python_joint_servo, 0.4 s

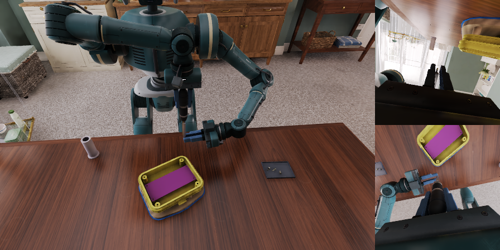R joints 118 -1 -99 93 -62 80 89, 349 93 1049, 0 0 -100, 0 -100 0, 30. L joints 13 55 -41 107 135 -52 85, 349 103 879, 0 -98 -17, 100 0 0, 12. Torso joints 383. Base. Camera 897 65 1462, -73 6 -68, 8 100 0
right.servo_j([2.057, -0.018, -1.734, 1.617, -1.084, 1.397, 1.552])
right.gripper.move(0.030)
left.servo_j([0.229, 0.958, -0.711, 1.867, 2.358, -0.902, 1.487])
left.gripper.move(0.012)
torso.move(0.383)
base.move(0.000, 0.000, 0.000)

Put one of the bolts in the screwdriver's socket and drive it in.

right.servo_j([2.046, -0.021, -1.742, 1.573, -1.090, 1.410, 1.514])
right.gripper.move(0.000)
left.servo_j([0.231, 1.038, -0.690, 1.840, 2.380, -0.952, 1.528])
